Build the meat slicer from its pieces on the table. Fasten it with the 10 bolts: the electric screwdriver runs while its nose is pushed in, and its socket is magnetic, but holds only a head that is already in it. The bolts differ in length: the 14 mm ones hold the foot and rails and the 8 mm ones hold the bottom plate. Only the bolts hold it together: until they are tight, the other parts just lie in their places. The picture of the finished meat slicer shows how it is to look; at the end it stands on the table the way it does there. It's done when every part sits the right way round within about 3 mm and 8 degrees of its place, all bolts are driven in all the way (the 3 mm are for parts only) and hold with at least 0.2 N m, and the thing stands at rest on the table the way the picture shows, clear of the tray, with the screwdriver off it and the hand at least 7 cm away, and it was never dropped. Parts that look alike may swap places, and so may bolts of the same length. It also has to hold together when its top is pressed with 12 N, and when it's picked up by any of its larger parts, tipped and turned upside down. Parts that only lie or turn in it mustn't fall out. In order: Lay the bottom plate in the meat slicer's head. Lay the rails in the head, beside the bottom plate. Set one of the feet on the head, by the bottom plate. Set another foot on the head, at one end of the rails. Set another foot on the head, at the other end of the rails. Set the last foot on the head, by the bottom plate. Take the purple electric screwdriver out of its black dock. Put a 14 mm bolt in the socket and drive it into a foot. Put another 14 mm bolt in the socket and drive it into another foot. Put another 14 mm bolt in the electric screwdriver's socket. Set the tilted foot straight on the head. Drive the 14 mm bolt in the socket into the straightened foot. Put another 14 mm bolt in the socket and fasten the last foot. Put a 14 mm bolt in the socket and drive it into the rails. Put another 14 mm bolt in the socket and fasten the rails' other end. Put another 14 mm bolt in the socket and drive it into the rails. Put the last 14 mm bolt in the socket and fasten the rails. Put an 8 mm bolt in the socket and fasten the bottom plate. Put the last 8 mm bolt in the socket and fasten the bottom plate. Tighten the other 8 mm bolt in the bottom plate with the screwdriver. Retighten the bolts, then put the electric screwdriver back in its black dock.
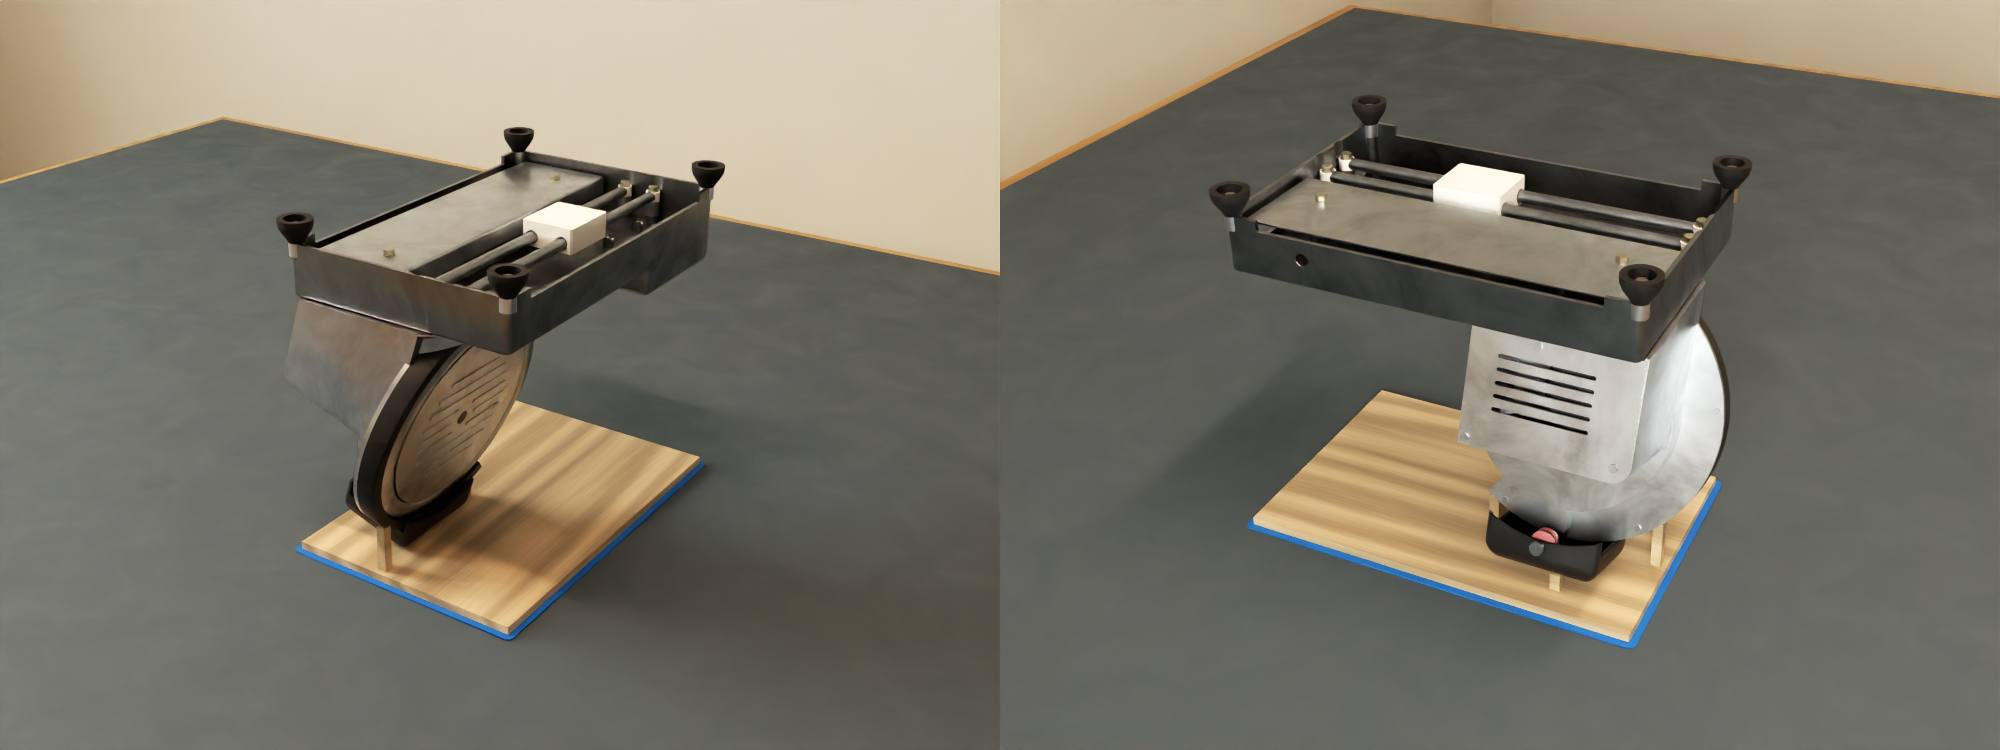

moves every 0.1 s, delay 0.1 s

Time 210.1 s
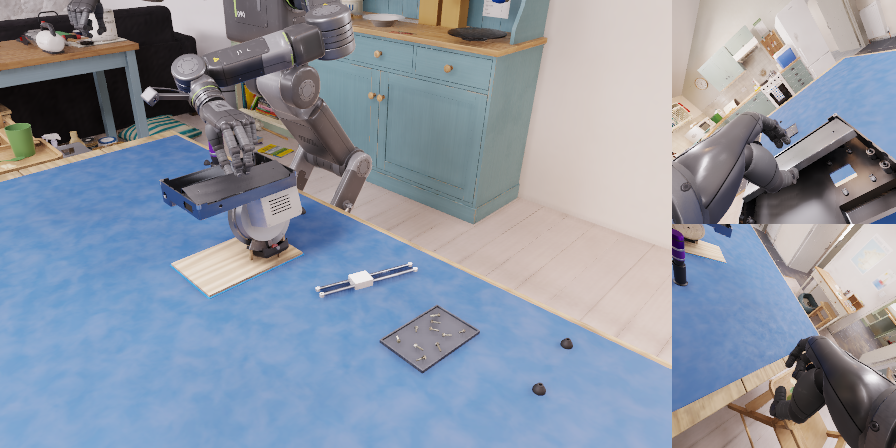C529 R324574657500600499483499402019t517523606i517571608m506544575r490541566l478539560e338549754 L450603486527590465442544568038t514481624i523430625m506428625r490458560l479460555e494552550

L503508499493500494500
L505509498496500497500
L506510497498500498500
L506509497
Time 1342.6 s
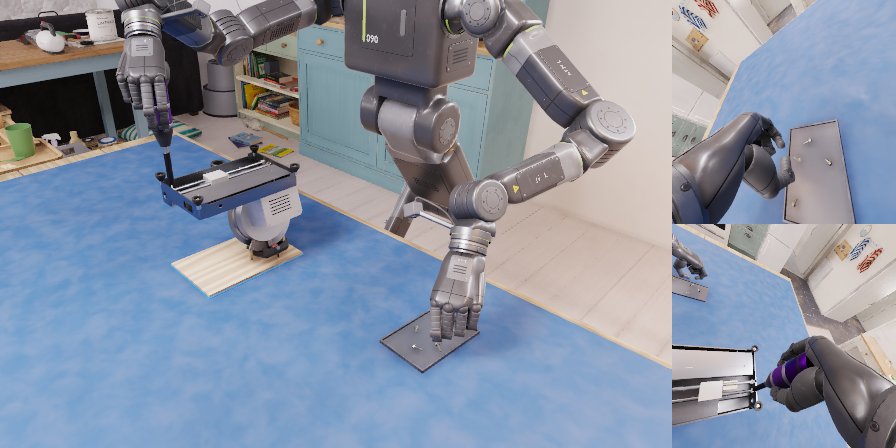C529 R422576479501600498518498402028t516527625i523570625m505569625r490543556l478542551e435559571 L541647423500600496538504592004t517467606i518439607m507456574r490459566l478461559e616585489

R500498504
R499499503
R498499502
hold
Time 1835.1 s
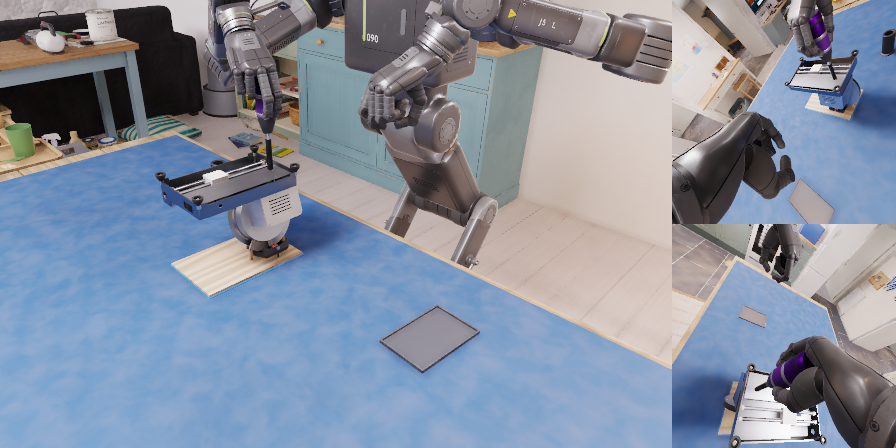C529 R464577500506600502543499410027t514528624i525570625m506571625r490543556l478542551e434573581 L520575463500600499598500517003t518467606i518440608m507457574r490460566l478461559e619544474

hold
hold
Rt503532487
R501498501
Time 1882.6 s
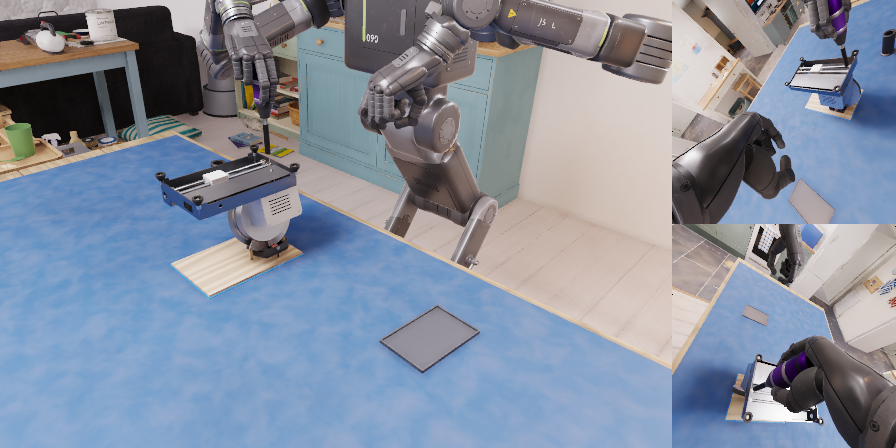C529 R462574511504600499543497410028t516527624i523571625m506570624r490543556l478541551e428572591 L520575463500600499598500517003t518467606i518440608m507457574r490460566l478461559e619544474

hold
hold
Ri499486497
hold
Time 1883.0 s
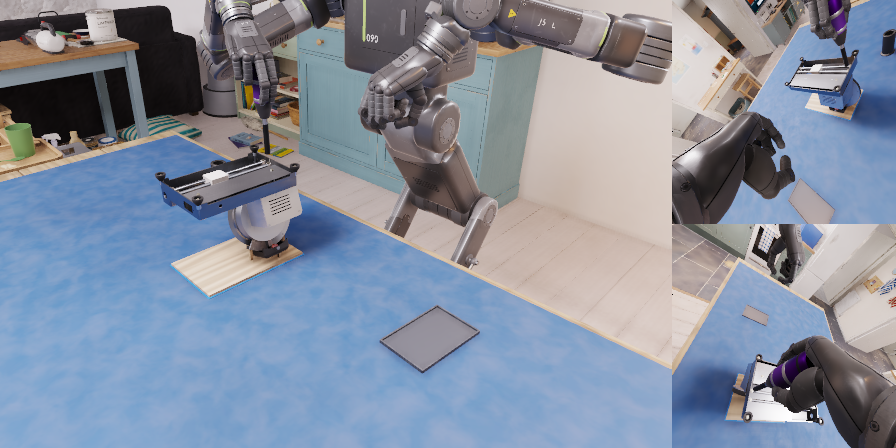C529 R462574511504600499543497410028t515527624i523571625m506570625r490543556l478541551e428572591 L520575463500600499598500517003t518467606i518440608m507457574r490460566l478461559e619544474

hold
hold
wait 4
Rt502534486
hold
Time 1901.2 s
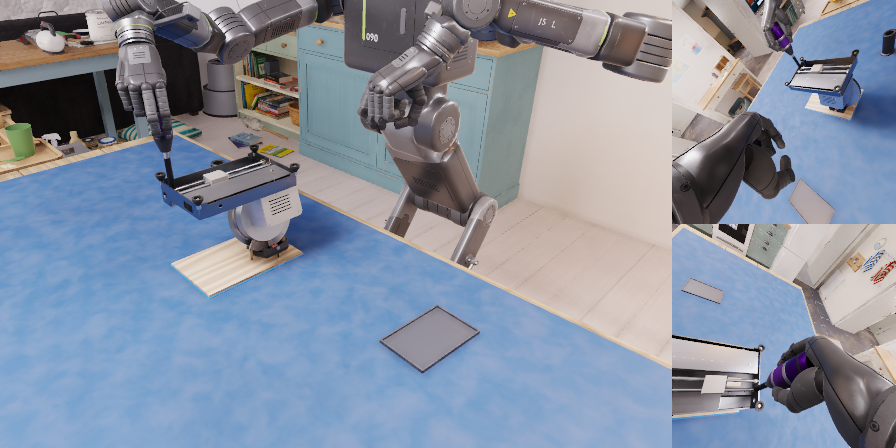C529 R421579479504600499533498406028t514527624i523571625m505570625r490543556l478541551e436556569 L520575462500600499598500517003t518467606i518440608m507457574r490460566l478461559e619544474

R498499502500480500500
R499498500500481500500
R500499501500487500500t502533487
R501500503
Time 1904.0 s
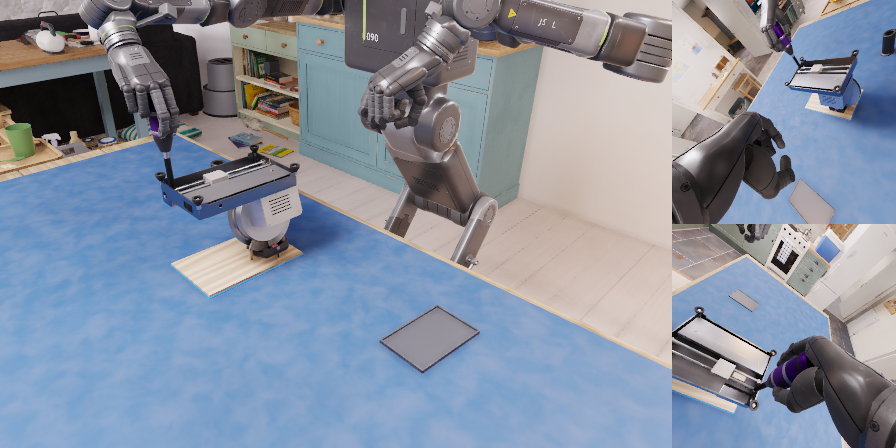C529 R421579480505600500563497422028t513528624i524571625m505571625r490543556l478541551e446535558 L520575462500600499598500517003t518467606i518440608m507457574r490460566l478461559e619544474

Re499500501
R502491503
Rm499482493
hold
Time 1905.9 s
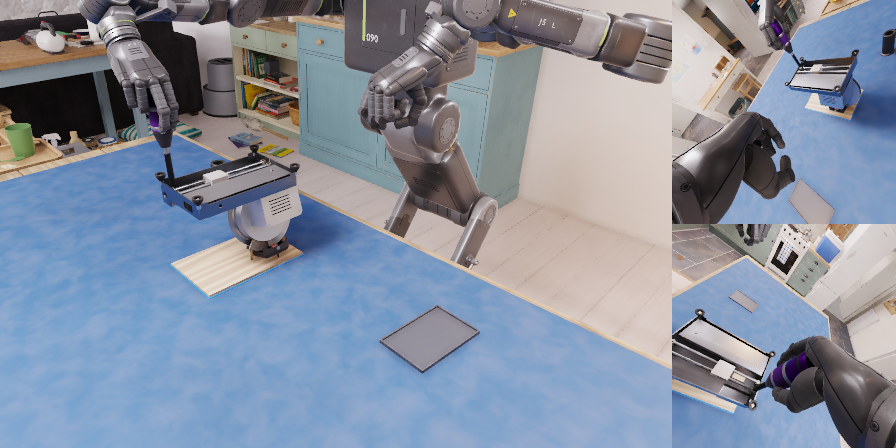C529 R421577480505600500563497422028t514528624i524571625m507571625r490543556l478541551e445535558 L520575463500600499598500517003t518467606i518440608m507457574r490460566l478461559e619544474

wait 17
Rt505533486
hold
hold
hold
hold
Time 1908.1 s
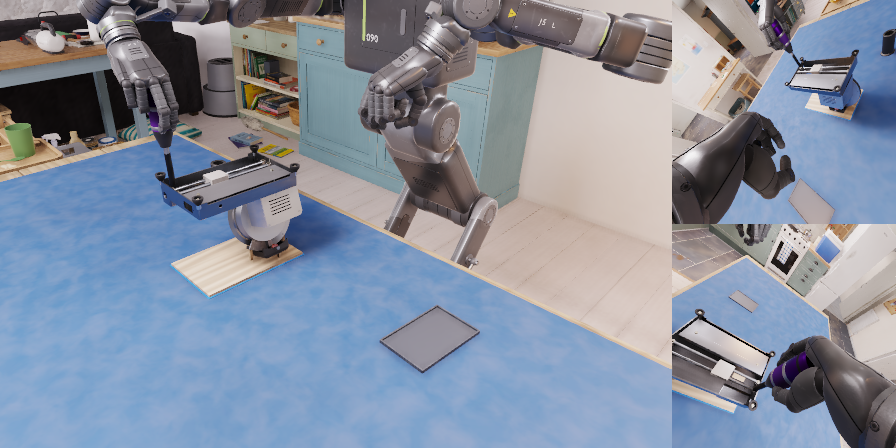C529 R421577480505600500563497422028t515528624i524571625m507571625r490543556l478541551e445535558 L520575463500600499598500517003t518467606i518440608m507457574r490460566l478461559e619544474

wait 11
Rt503533486
hold
hold
hold
hold
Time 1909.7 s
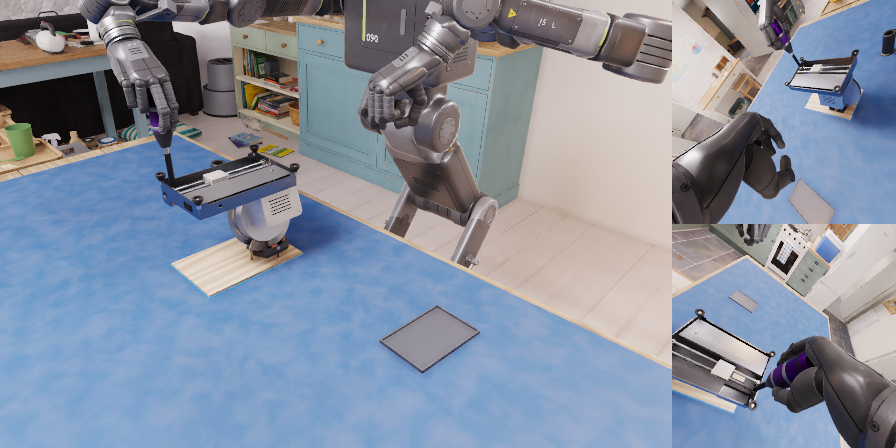C529 R421577480505600500563497422028t514528624i524571625m507571625r490543556l478541551e445535558 L520575463500600499598500517003t518467606i518440608m507457574r490460566l478461559e619544474

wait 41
Ri498485496
hold
hold
hold
hold
hold
Rm499482492
Rt504533486
hold
hold
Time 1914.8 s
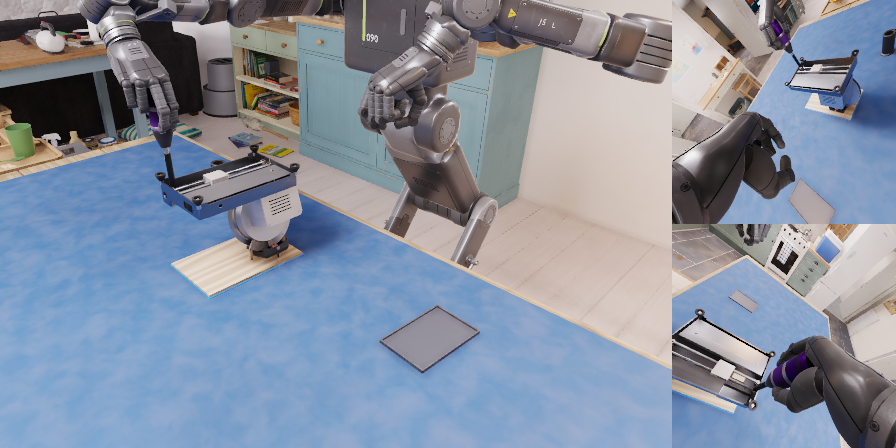C529 R421577480505600500563497422028t514528624i525571625m506570625r490543556l478541551e445535558 L520575463500600499598500517003t518467606i518440608m507457574r490460566l478461559e619544474

hold
Ri497485496
hold
hold
hold
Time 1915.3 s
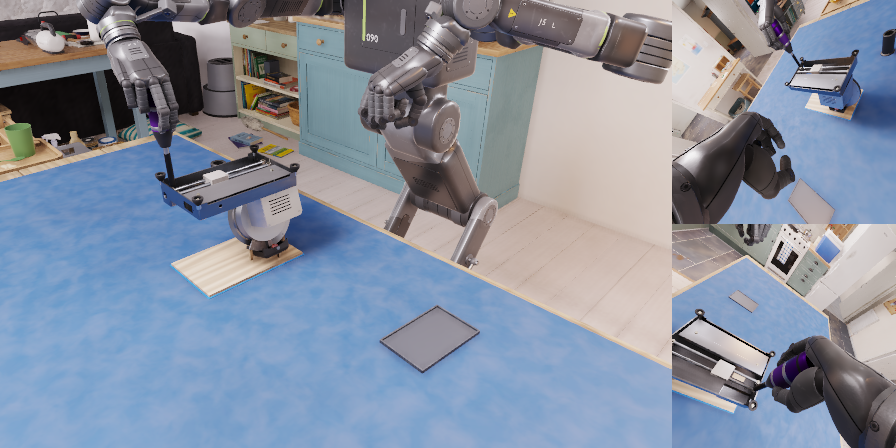C529 R421577480505600500563497422028t514528624i524571625m506570625r490543556l478541551e445535558 L520575463500600499598500517003t518467606i518440608m507457574r490460566l478461559e619544474

hold
hold
hold
Rm500482493
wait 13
Rt503533486
hold
hold
hold
hold
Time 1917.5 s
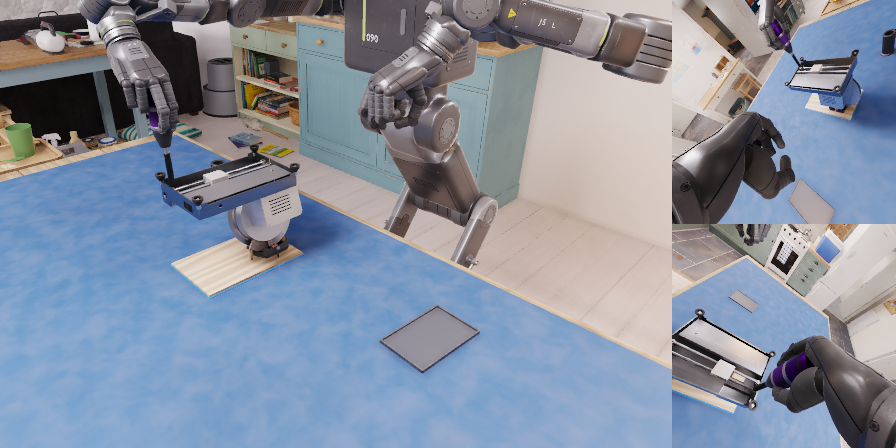C529 R421577480505600500563497422028t514528624i524571625m506570625r490543556l478541551e445535558 L520575463500600499598500517003t518467606i518440608m507457574r490460566l478461559e619544474

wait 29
Rt503533487
hold
hold
hold
hold
hold
hold
hold
hold
hold
hold
hold
hold
hold
hold
hold
R500498502500501500500e498505502
R500497502500503501500 Le500498500
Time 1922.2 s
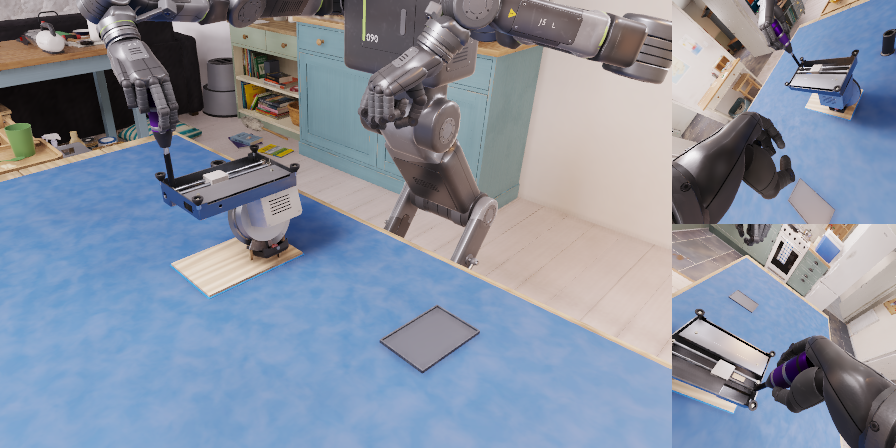C529 R421577480505600500563497422028t514528624i524571625m506570625r490543556l478541551e445535558 L520575463500600499598500517003t518467606i518440608m507457574r490460566l478461559e619544474

R501497503500506501500
R502496503499510501500
R502497504499514500500
R501495503499517500500
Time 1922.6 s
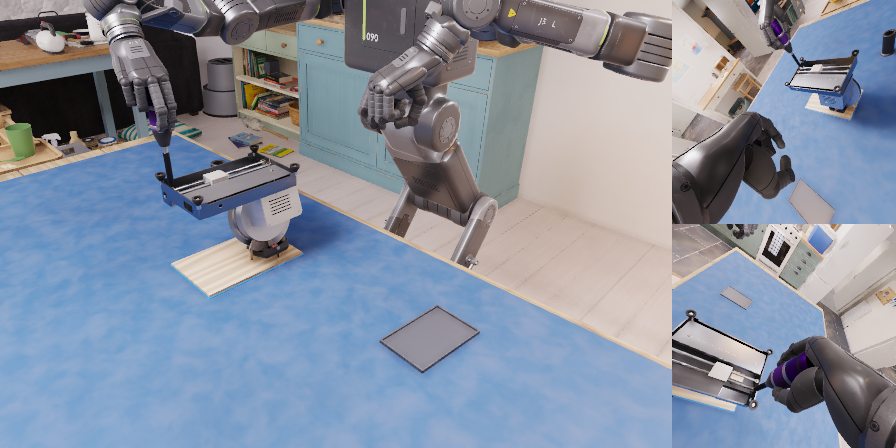C529 R421576480503600500555498416028t514528624i524571625m506570625r490543556l478541551e440545563 L520575463500600499598500517003t518467606i518440608m507457574r490460566l478461559e619544474

R501494502499519500500
R502494501499520500500
R502494501499520500500
R501494501500520500500
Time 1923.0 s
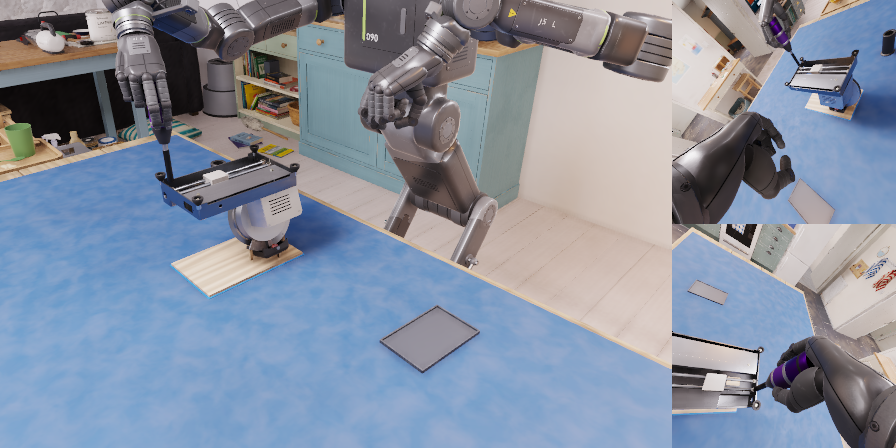C529 R421575480503600498531497405028t514528624i524571625m506570625r490543556l478541551e436555569 L520575463500600499598500517003t518467606i518440608m507457574r490460566l478461559e619544474

R500494501500520500500
R500494501500519500500
R501494501500519500500
R501495502500518500500
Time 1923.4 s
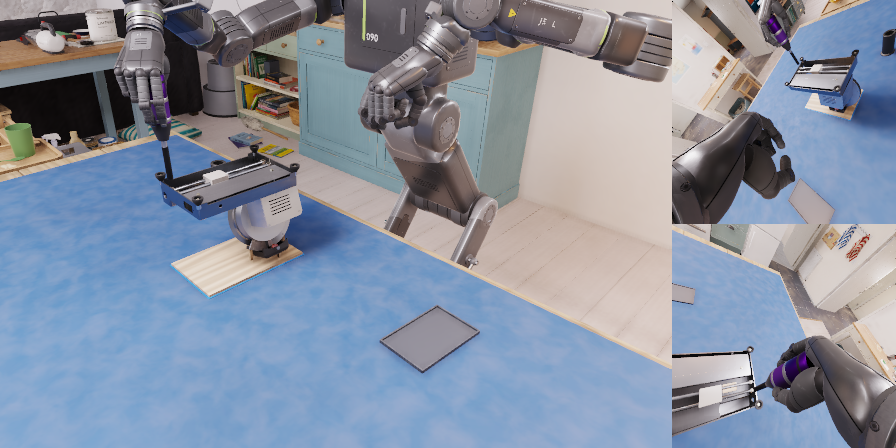C529 R421573480502600498504498400028t514528624i524571625m506570625r490543556l478541551e435559572 L520575463500600499598500517003t518467606i518440608m507457574r490460566l478461559e619544474

R500495502500515500500
R500496502500511500500
R500496501500507500500
R500497501500504500500
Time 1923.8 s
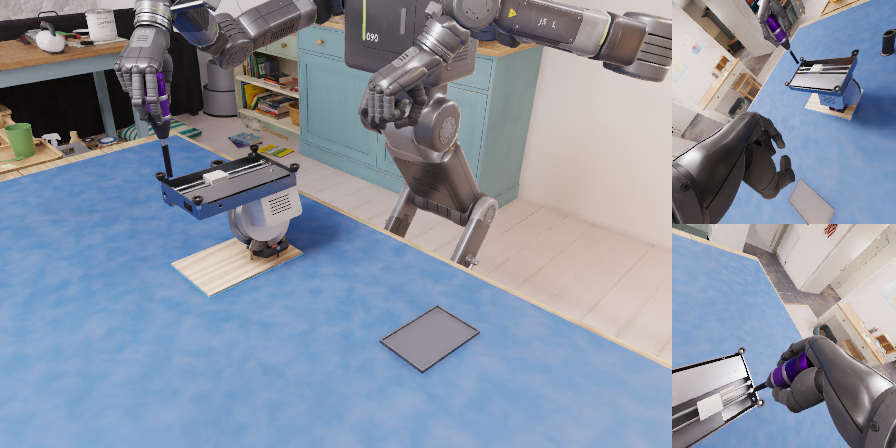C529 R421573480502600498485498401028t514528624i524571625m506570625r490543556l478541551e435561573 L520575463500600499598500517003t518467606i518440608m507457574r490460566l478461559e619544474

hold
hold
hold
hold
hold
hold
hold
hold
hold
Ri498486496
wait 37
Rt504533486
hold
hold
hold
hold
hold
hold
hold
hold
hold
hold
hold
R500498502
R501502503499500500500
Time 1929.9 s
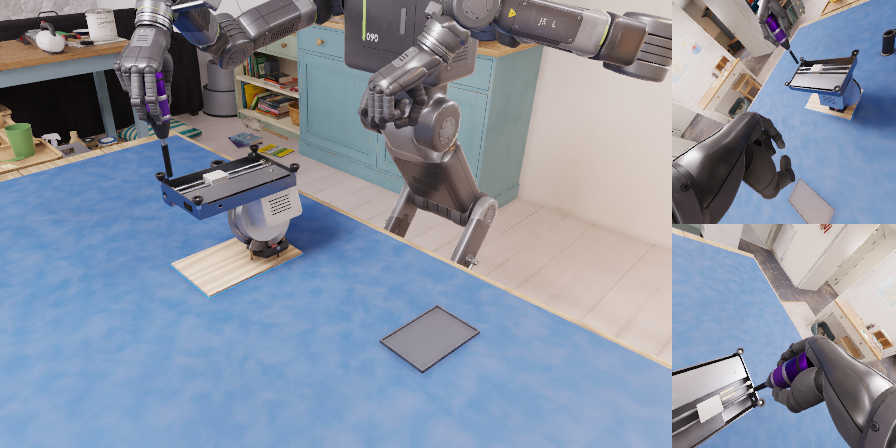C529 R421572480502600498483498402028t514528624i524571625m506570625r490543556l478541551e435561572 L520575463500600499598500517003t518467606i518440608m507457574r490460566l478461559e619544474

R501507504499500499500
R501510504
R500509502
R500506501
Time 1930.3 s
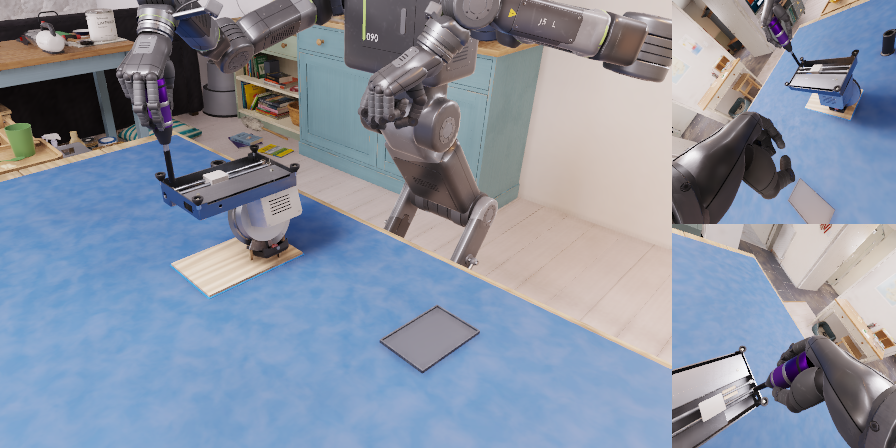C529 R422576480503600497483498402028t514528624i524571625m506570625r490543556l478541551e435563574 L520575463500600499598500517003t518467606i518440608m507457574r490460566l478461559e619544474

R501504501
R501502502
hold
R500499502
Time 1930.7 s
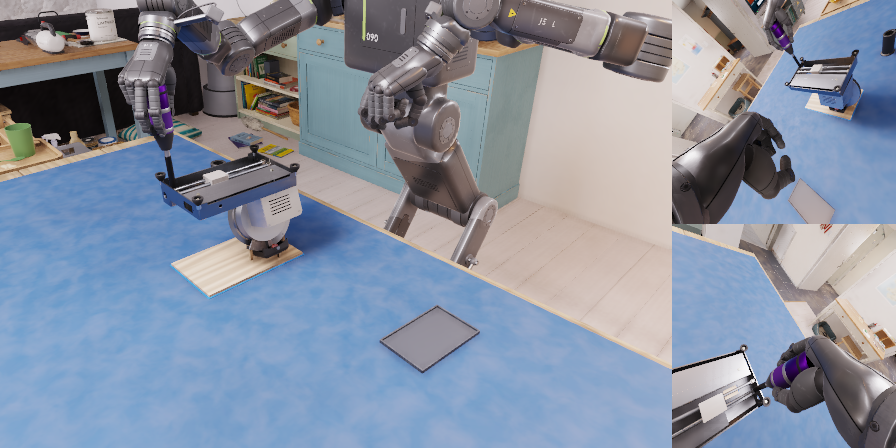C529 R422578480503600497483498402028t514528624i524571625m506570625r490543556l478541551e435565574 L520575463500600499598500517003t518467606i518440608m507457574r490460566l478461559e619544474

hold
hold
hold
hold
hold
hold
R500498502
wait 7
Re507507494
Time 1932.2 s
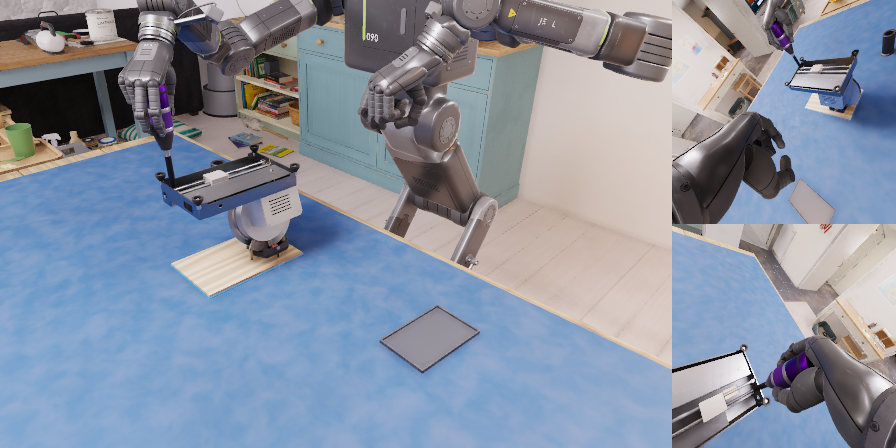C529 R422578480503600497483498402028t514528624i524571625m506571625r490543556l478541551e435565574 L520575463500600499598500517003t518467606i518440608m507457574r490460566l478461559e619544474

hold
hold
hold
R499498501
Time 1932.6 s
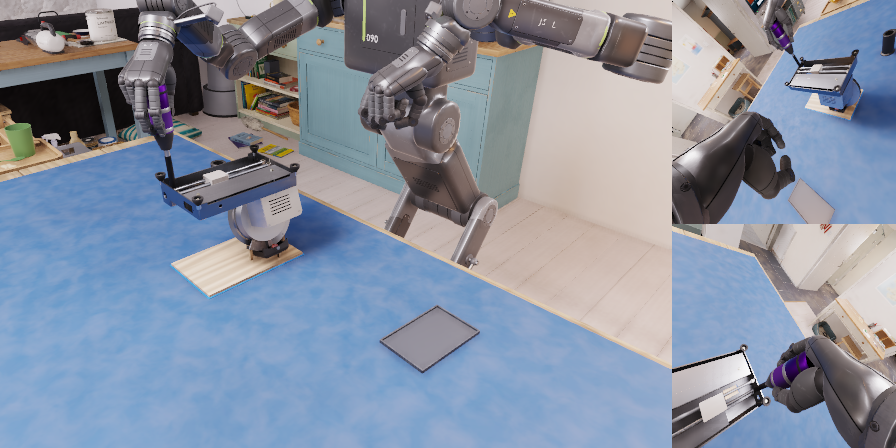C529 R422578480503600497483498402028t514528624i524571625m506570625r490543556l478541551e436567573 L520575462500600499598500517003t518467606i518440608m507457574r490460566l478461559e619544474

R498498501500499500500
R498499501500494500500
R498499501500486500500
R498498500499481500500
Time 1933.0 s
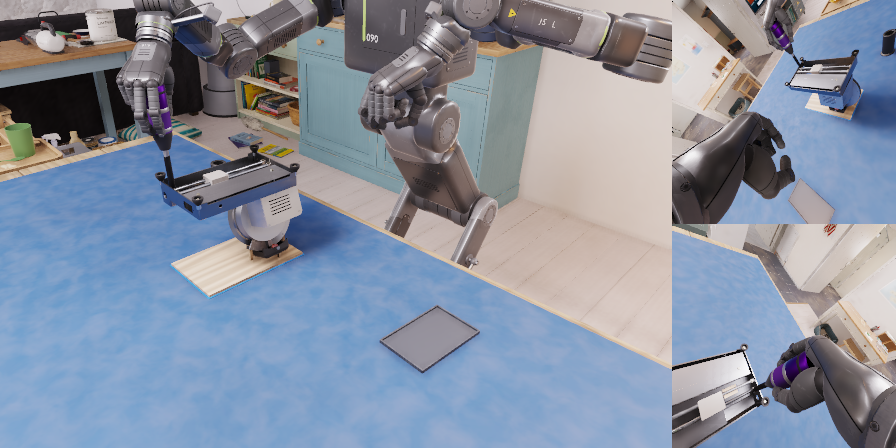C529 R421578480503600498488498401028t514528624i524571625m506570625r490543556l478541551e436566573 L520575463500600499598500517003t518467606i518440608m507457574r490460566l478461559e619544474

R499498499499480500500
R500499499499480500500
R501498500500480500500
R501498502500480500500
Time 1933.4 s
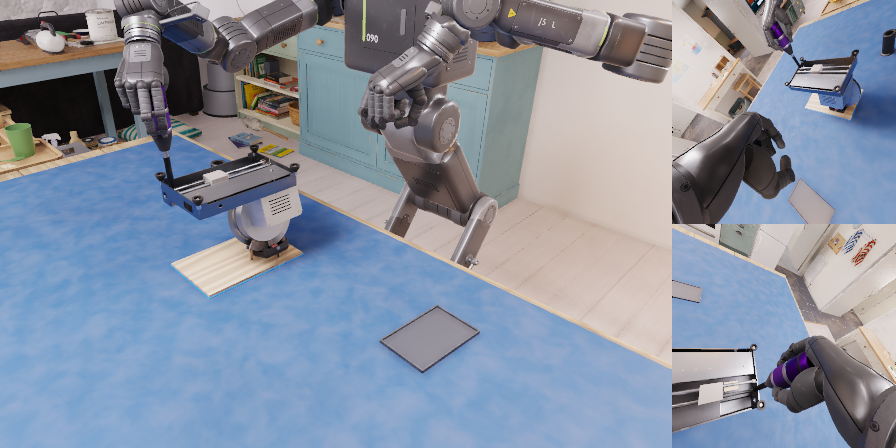C529 R421578479504600498516497401028t514528624i524571625m506570625r490543556l478541551e437562571 L520575463500600499598500517003t518467606i518440608m507457574r490460566l478461559e619544474

R502498502499481500500
R501498503499493500500
R500498504500508500500
R500498504500517500500
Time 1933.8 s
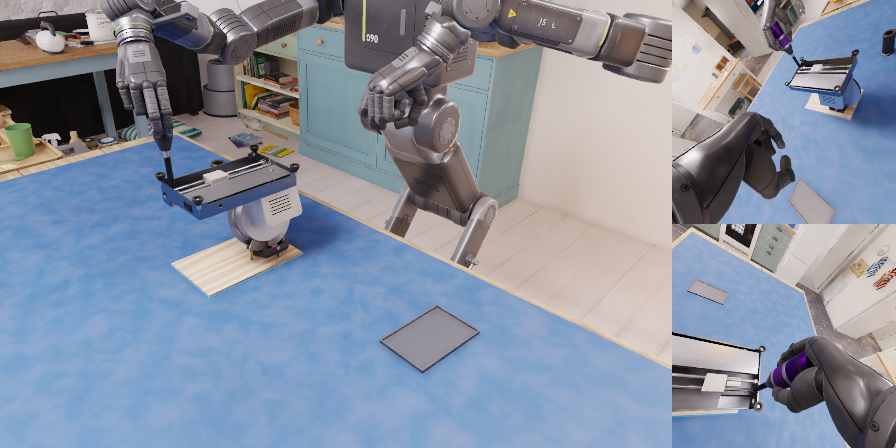C529 R421578480504600499532497405028t514528624i524571625m506570625r490543556l478541551e437558568 L520575462500600499598500517003t518467606i518440608m507457574r490460566l478461559e619544474

R499498503500520500500
R499499502500520500500
R499499501500521500500
R499498501500520500500
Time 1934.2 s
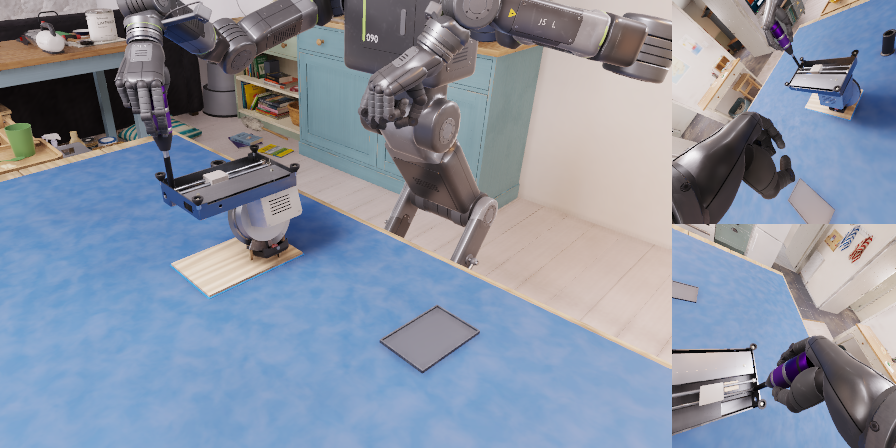C529 R421578480504600498506497400028t514528624i524571625m506571625r490543556l478541551e436563571 L520575463500600499598500517003t518467606i518440608m507457574r490460566l478461559e619544474

R500498500500520500500
R501498500500520500500
R503498501500520500500
R503499502500520501500
